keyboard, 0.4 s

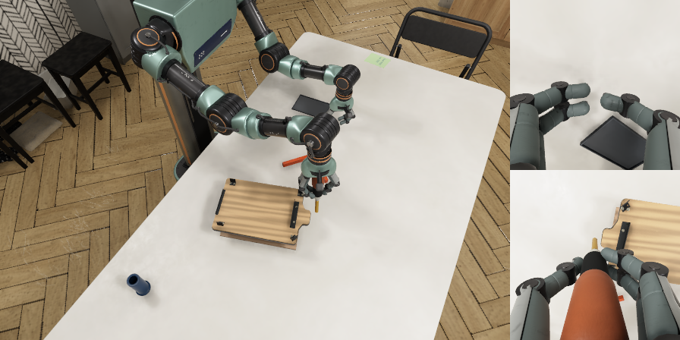R 135 840 484, 6 99 -10, -100 7 2, 18, tips 0 -20 145, 12 15 146, -12 16 146. L 281 1046 920, 0 100 0, -98 0 -18, 11, tips 0 15 130, 12 -13 131, -12 -13 131. Base. Camera 1088, -4 83 56, 100 5 0

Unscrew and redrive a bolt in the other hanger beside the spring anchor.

R> a52 f18 s53 i5 e23 j2 x14 L> x1
